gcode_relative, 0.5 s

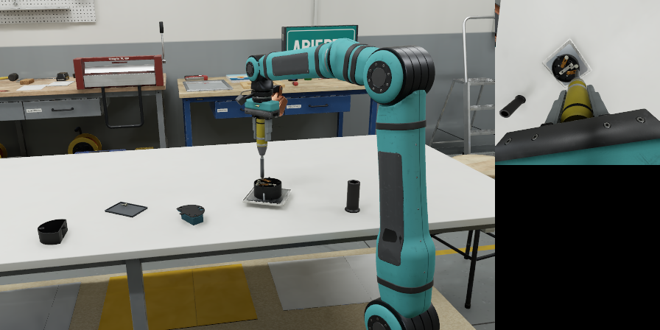R 638 231 215, 1 0 -100, 77 64 1, 36. Camera -814 509 607, 94 -15 -32, -16 -99 -2

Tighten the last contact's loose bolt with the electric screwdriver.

G91 G1 X-0.1 Y-0.4 Z-3.1 A0.0 B0.0 C0.0 S26.4
